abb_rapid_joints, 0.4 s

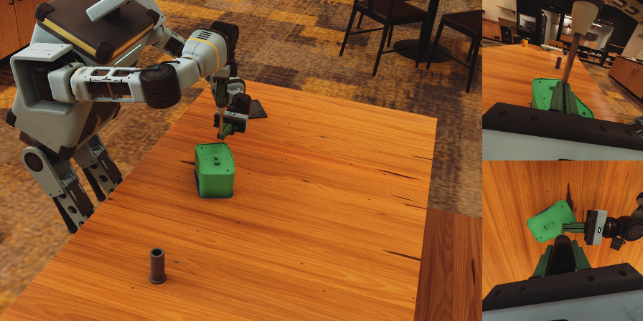R joints 122 5 -82 86 -82 99 -111, 455 49 1061, 1 1 -100, -23 97 1, 34. L joints 60 44 -58 98 144 -45 86, 456 59 912, 1 -100 -5, -100 -1 0, 2. Torso joints 432. Base. Camera 998 -1535 1923, -24 80 -55, 95 32 6
T_ROB_R: MoveAbsJ [121.9,4.8,-82.3,86.4,-82.5,98.8,-110.5], vmax, fine, tool0;
T_ROB_R: g_MoveTo 33.6;
T_ROB_L: MoveAbsJ [59.9,43.8,-58.3,97.6,144.2,-45.0,85.5], vmax, fine, tool0;
T_ROB_L: g_MoveTo 2.3;
Set_torso [432.2];
Set_base [0.0,0.0,0.0];

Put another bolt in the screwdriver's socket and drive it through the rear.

T_ROB_R: MoveAbsJ [121.9,4.8,-82.3,86.4,-82.4,98.8,-110.5], vmax, fine, tool0;
T_ROB_R: g_MoveTo 0.2;
T_ROB_L: g_MoveTo 9.3;
